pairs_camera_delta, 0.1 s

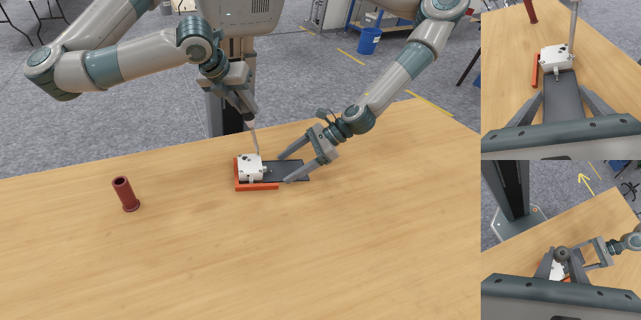R 22 -149 718, 44 37 82, 86 9 -50, 32. L 144 25 806, -71 54 45, -7 -69 72, 96. Base. Camera 589, 0 -73 -69

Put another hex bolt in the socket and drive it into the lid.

R: position x=-2 y=+0 z=+1 rotation rx=+0.0 ry=+0.1 rz=+0.0 grip=-10 | L: position x=-8 y=+0 z=+0 rotation rx=+0.0 ry=-0.4 rz=+1.1 grip=-10 | base forward=+0 left=+0 turn_left=+0.0
